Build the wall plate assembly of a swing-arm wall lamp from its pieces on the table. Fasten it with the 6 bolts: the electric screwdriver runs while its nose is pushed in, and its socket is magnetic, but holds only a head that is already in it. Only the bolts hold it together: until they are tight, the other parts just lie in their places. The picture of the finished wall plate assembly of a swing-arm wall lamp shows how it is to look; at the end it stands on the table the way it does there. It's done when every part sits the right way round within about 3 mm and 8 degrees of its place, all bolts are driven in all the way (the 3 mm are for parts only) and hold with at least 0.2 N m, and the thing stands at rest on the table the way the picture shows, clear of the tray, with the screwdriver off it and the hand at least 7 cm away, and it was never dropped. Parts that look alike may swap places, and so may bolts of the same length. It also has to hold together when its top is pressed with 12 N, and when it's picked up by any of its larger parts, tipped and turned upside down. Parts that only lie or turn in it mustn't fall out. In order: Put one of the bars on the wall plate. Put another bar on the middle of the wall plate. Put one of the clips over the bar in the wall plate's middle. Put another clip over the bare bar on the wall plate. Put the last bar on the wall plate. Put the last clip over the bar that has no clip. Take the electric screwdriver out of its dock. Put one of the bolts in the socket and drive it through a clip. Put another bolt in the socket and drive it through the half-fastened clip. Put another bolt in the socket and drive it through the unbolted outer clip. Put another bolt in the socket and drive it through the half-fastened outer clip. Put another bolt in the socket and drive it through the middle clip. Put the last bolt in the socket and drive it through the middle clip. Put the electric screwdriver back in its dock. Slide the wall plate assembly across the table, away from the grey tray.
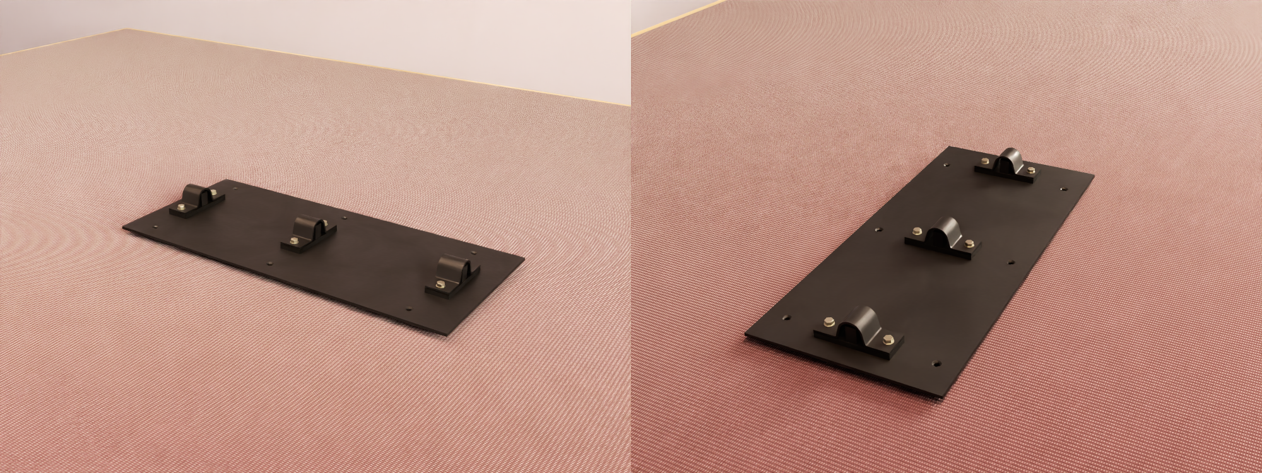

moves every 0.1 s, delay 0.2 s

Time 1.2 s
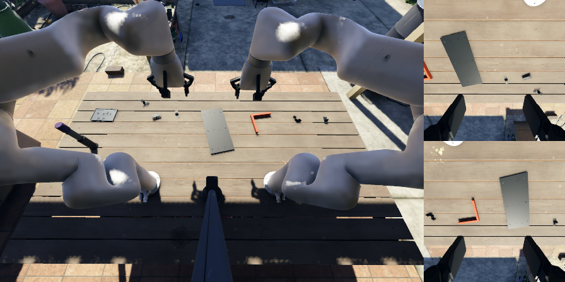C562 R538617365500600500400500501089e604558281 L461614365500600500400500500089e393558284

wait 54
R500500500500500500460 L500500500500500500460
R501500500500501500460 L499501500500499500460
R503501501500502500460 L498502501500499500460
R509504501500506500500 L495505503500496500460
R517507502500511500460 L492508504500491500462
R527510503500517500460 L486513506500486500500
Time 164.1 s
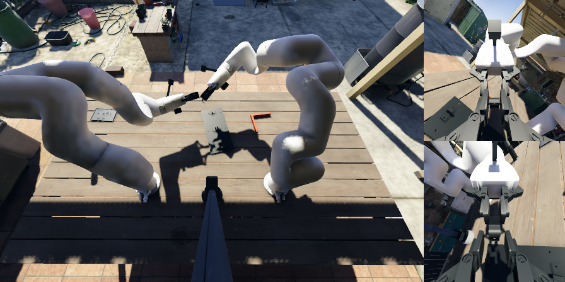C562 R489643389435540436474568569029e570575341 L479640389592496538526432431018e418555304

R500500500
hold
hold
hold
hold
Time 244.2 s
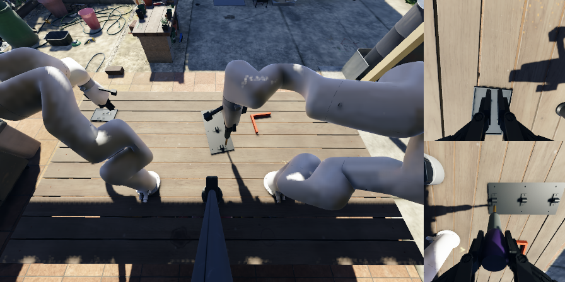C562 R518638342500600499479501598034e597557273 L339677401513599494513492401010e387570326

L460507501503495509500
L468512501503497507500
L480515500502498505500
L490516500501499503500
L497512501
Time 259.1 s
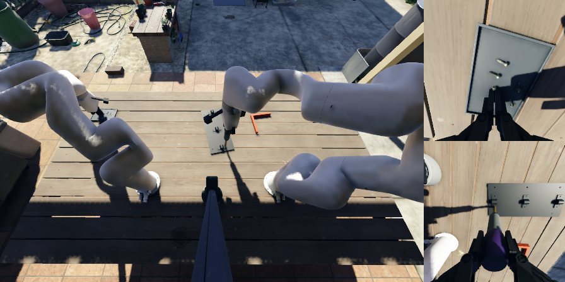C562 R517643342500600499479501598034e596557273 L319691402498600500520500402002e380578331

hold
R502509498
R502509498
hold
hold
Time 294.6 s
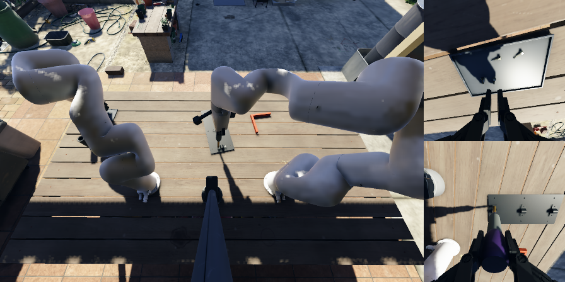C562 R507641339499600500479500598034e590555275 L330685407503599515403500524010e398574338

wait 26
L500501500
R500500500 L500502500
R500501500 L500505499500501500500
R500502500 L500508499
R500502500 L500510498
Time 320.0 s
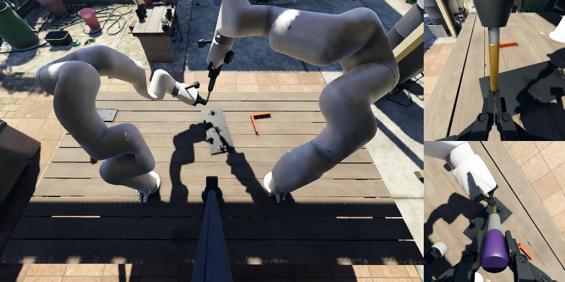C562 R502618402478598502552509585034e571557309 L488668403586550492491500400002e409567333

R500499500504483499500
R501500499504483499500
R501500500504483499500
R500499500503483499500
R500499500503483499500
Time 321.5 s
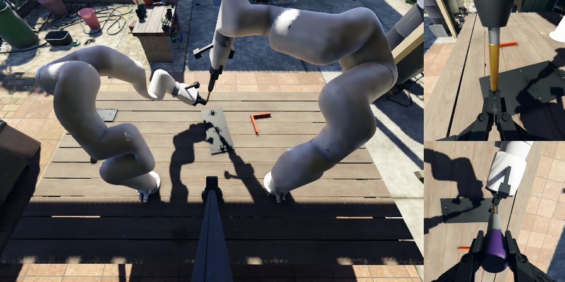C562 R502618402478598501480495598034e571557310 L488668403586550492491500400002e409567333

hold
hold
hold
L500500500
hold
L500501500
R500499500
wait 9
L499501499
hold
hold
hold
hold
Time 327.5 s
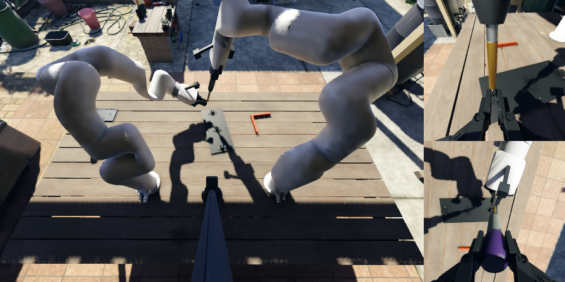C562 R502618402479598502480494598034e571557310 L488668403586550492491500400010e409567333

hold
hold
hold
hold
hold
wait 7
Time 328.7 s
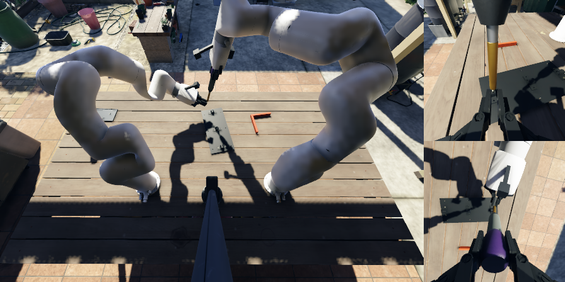C562 R502618402479598502480494598034e571557310 L488668403586550492491500400010e409567333

hold
L499500500
L497500500
R501497500 L491501501
R501495500 L484503502
R502494501 L475504502497498501500
R502497501500500499500 L468504501493496502500
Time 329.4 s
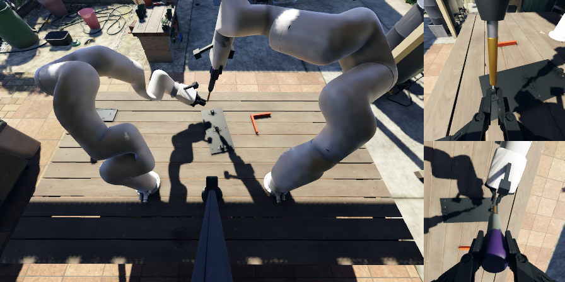C562 R502617401479598502480494598034e571557309 L483669403586550492491499400010e408567333

R503504502500500496500 L464504502487492505500
R503512502499499494500 L461504502480487507500
R503520503499499492500 L459503502475482509500
R503524505499500490500 L459503500472480511500
R502523505499500491500 L459502500471478511500
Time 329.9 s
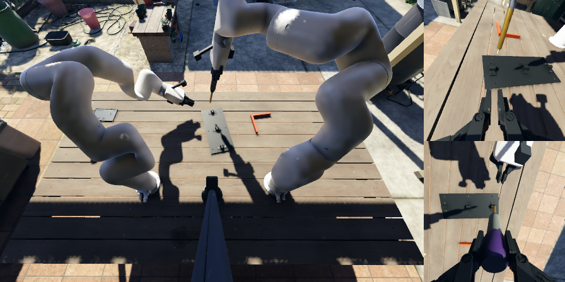C562 R504623403490599500479497598034e570558313 L462671404581558494517466408010e406565329

R503522503500500494500 L457503501470476511500
R502518501500500497500 L458503500471475511500
R501515501500500498500 L458502502473474512500
R500513501 L459501502474473511500
R500511501 L461501502474472511500
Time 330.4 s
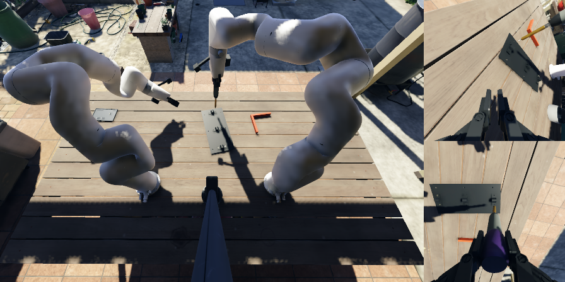C562 R505634404499600500479500598034e567561317 L440672404571570495559436450010e406563324

R500510500 L459502502475470511500
R500506500 L460503502476470511500
R500502500 L460504500477469511500
L459502500478468511500
L457503499479467510500
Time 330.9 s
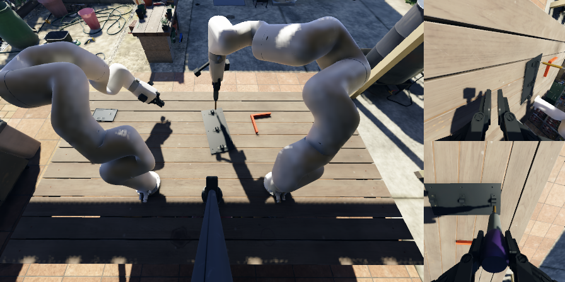C562 R505639404499600500479500598034e567561318 L416674404557582497579446529010e406562323

L457503500481467510500
L457503500482466510500
L458501501483465511500
L458501500483464510500
L459501501485465510500
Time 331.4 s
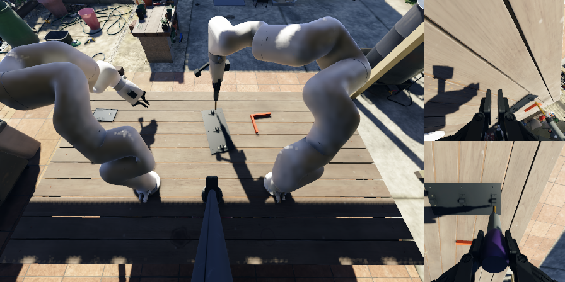C562 R505639404499600500479500598034e567561318 L395675404543590498552476582010e405562323

L458501501487465510500
L460502501488464509500
L460503500489463509500
L459502500490462510500
L459502501492462510500
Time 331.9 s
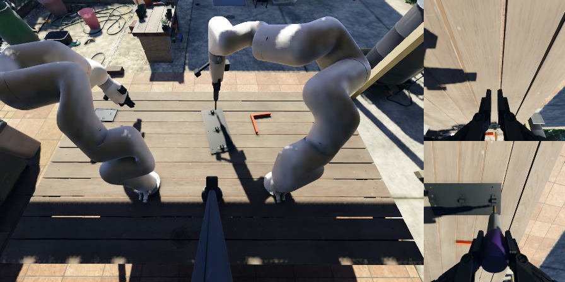C562 R505639404499600500479500598034e567561318 L372676405528596500487504599010e403564326

L459502501493462509500
L458502500494462508500
L460501501496462508500
L460503500497463509500
L463505500498466508500
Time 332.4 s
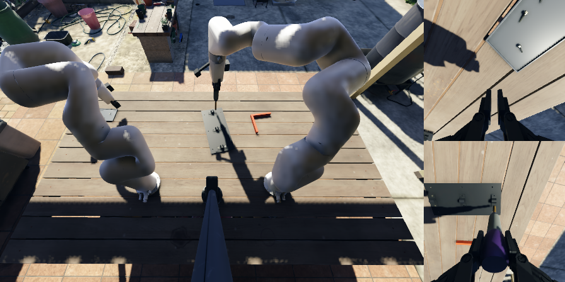C562 R505639404499600500479500598034e567561318 L349677405511599501423508564010e402567331

L472511500499474506500
L479515499500481504500
L490516501500490503500
L495514501500496502500
L499510501
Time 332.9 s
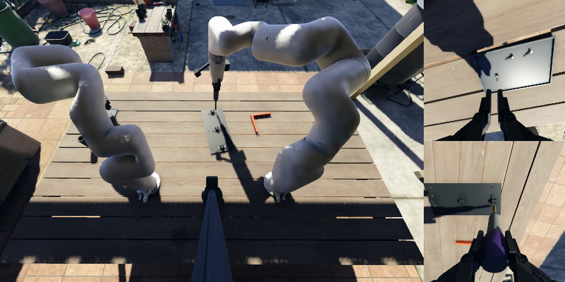C562 R505639404499600500479500598034e567561318 L335683405501600502403500524010e401573338

L500506500
L500502499501500500500
hold
hold
hold
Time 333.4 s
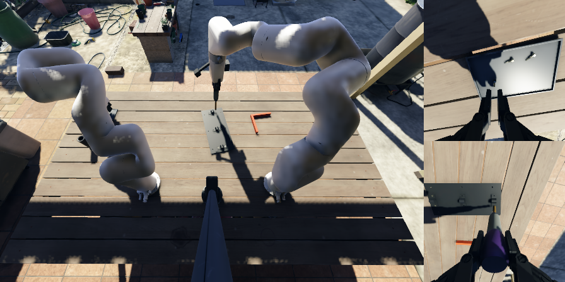C562 R505639404499600500479500598034e567561318 L335686405500600503403500523010e401574339

hold
hold
hold
hold
hold
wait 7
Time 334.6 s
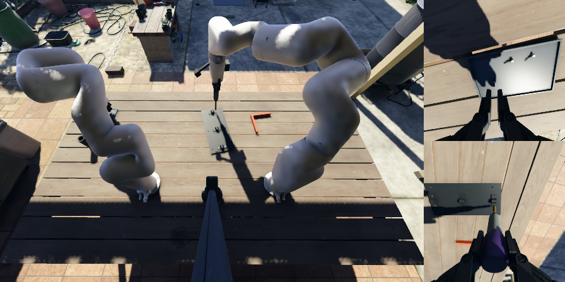C562 R505639404499600500479500598034e567561318 L335686405500600503403500523010e401574339

hold
hold
hold
hold
hold
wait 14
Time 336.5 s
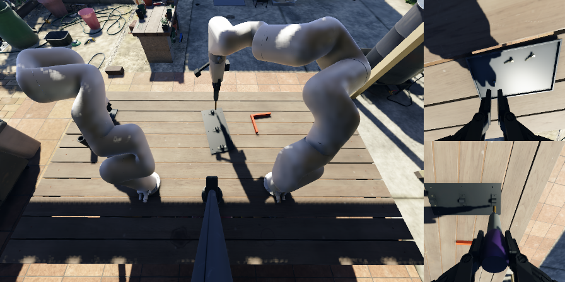C562 R505639404499600500479500598034e567561318 L335686405500600503403500523010e401574339

hold
hold
hold
hold
hold
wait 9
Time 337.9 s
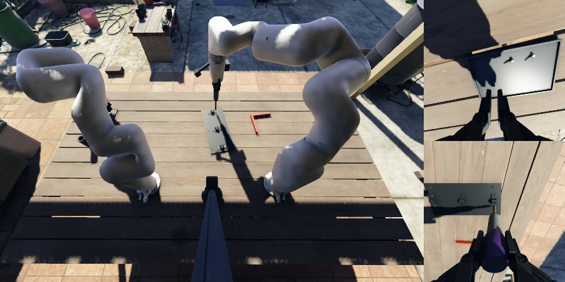C562 R505639404499600500479500598034e567561318 L335686405500600503403500523010e401574339

hold
hold
hold
hold
hold
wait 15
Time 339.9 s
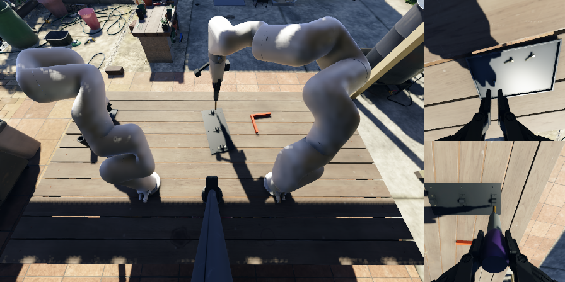C562 R505639404499600500479500598034e567561318 L335686405500600503403500523010e401574339

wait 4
R500500500
R500501500
R500502499
R500503499
R499503500
R499503500
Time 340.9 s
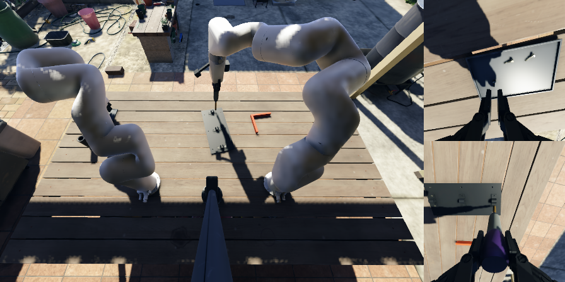C562 R505640404499600500479500598034e567561318 L335686405500600503403500523010e401574339

R500503500
hold
R500503500
hold
hold
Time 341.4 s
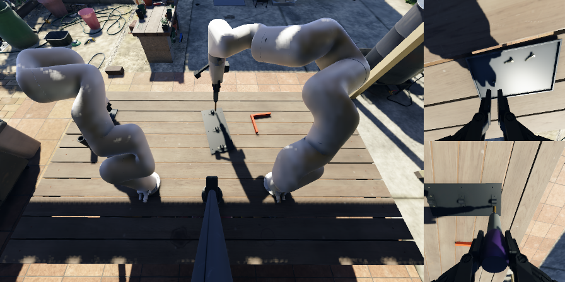C562 R504640404499600500479500598034e566561318 L335686405500600503403500523010e401574339

hold
hold
hold
hold
hold
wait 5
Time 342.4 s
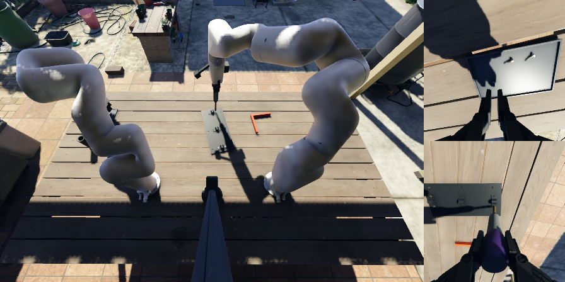C562 R504641404499600500479500598034e566561318 L335686405500600503403500523010e401574339

hold
hold
hold
hold
R501501500
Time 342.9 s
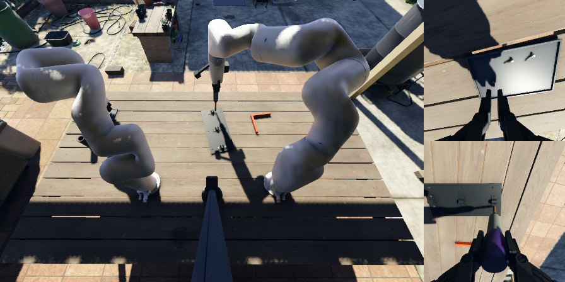C562 R504641404499600500479500598034e566561318 L335686405500600503403500523010e401574339

R501498499
R501498499
hold
hold
hold
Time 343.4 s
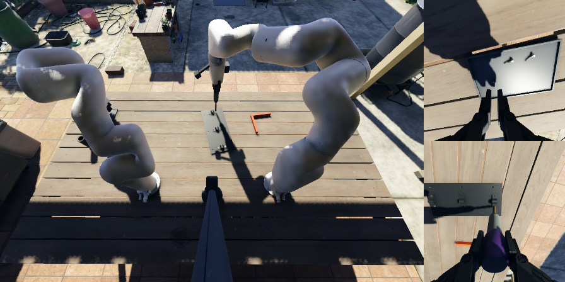C562 R505640404499600500479500598034e567561318 L335686405500600503403500523010e401574339

hold
hold
R500499500
R501501500
R501502500
R500502500
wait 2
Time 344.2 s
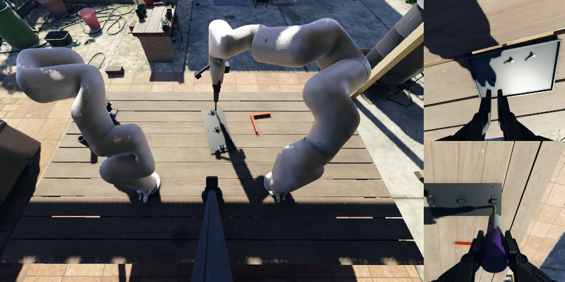C562 R505641404499600500479500598034e567561318 L335686405500600503403500523010e401574339

R500499500
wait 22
L500501500
R500500500 L500502500
L500505500
R500502500 L500509500
R500503500 L500510500
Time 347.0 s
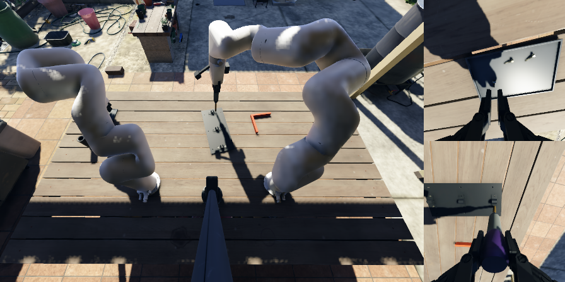C562 R505642404499600500479500598034e567561318 L335686405500600503403500523010e401574339

R501504500 L500508501
R501505499 L500505501
R501507499 L500504500
R501507499 L500502500
R501507499 L500502500
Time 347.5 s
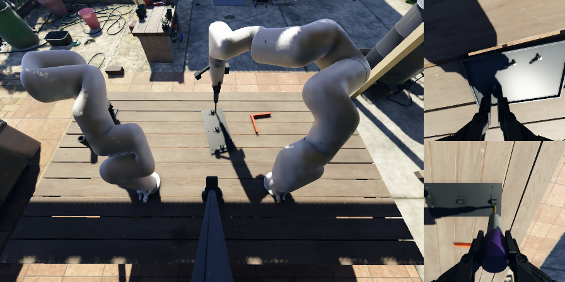C562 R505643404499600500479500598034e567561318 L335690405500600503403500523010e400576341

hold
L500501500
L500501500500500500495
L500502500500500500495
L500502500500500500495
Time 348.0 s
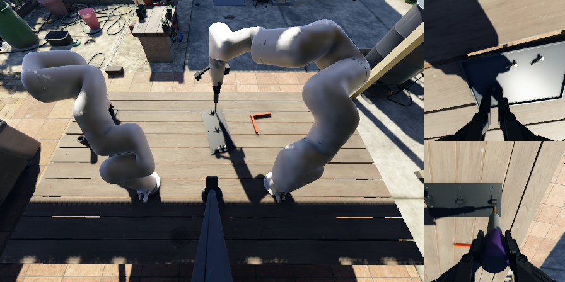C562 R505643404499600500479500598034e567561318 L335691405500600503403500523010e400576341

L500502500500500500493
R501506499
R501507499
hold
hold
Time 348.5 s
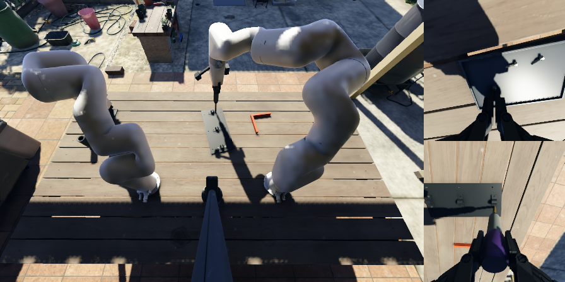C562 R505643404499600500479500598034e567561318 L335691405500600503403500523002e400576341

hold
R501507499
hold
hold
hold
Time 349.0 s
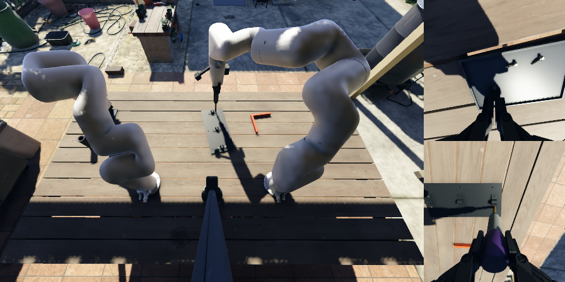C562 R505643404499600500479500598034e567561318 L335691405500600503403500523002e400576341

hold
hold
hold
hold
R501507499
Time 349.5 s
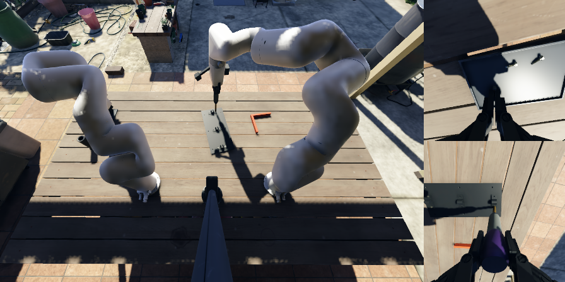C562 R505644404499600500479500598034e567561318 L335691405500600503403500523002e400576341

hold
hold
R501507499
hold
hold
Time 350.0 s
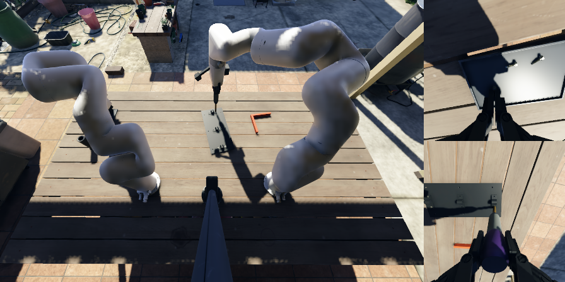C562 R505644404499600500479500598034e566561319 L335691405500600503403500523002e400576341

hold
hold
hold
R501507499
hold
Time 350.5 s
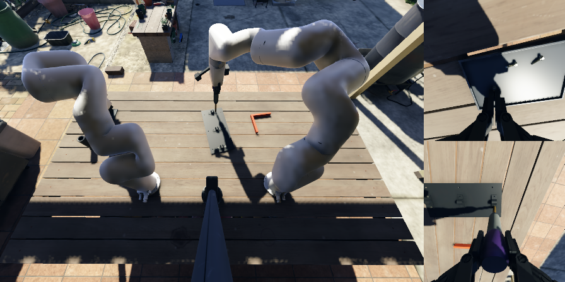C562 R505644404499600500479500598034e566561319 L335691405500600503403500523002e400576341

R501507498
hold
hold
hold
hold
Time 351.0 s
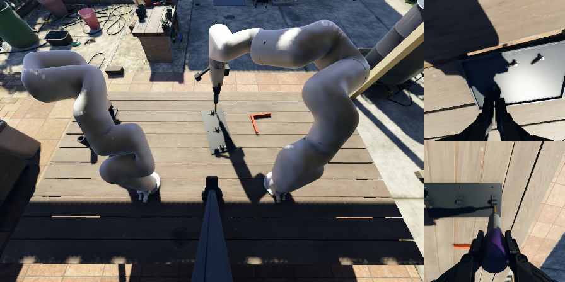C562 R505644404499600500479499598034e566561318 L335691405500600503403500523002e400576341

R501507499
hold
R501507499
hold
R501507498
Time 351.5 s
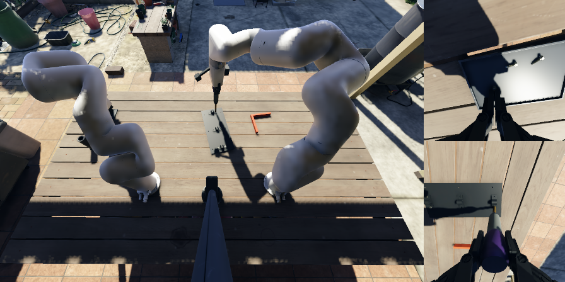C562 R505644404499600500479500598034e566561319 L335691405500600503403500523002e400576341

hold
hold
R500507499
hold
hold
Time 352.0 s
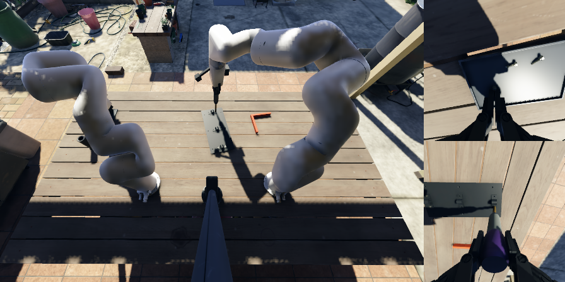C562 R505645404499600501478499598034e566561318 L335691405500600503403500523002e400576341

R501507498
hold
hold
hold
hold
